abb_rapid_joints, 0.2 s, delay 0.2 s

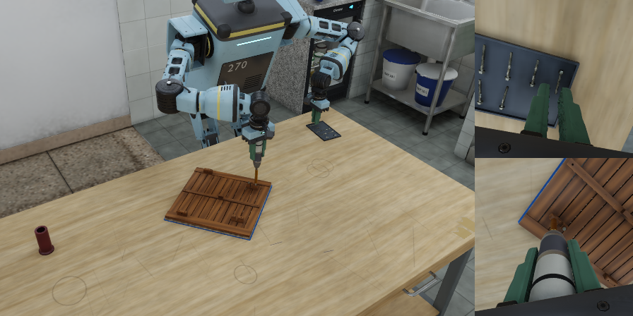R joints 99 44 -83 99 -99 90 54, 506 -228 175, 1 0 -100, 1 -100 0, 31. L joints 79 73 -104 138 -130 70 -21, 253 299 31, 0 0 -100, -100 7 0, 12. Torso joints 457. Base. Camera 1628 -1096 1143, -67 47 -57, 56 83 3
T_ROB_R: MoveAbsJ [98.6,44.0,-82.8,99.2,-99.0,90.2,54.1], vmax, fine, tool0;
T_ROB_R: g_MoveTo 31.3;
T_ROB_L: MoveAbsJ [79.4,72.9,-104.0,137.7,-130.4,69.6,-20.6], vmax, fine, tool0;
T_ROB_L: g_MoveTo 11.8;
Set_torso [457.1];
Set_base [0.0,0.0,0.0];

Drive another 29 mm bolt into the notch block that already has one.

T_ROB_R: MoveAbsJ [98.2,43.9,-83.0,99.0,-99.3,89.9,54.0], vmax, fine, tool0;
T_ROB_R: g_MoveTo 1.4;
Set_base [0.1,-0.1,0.0];
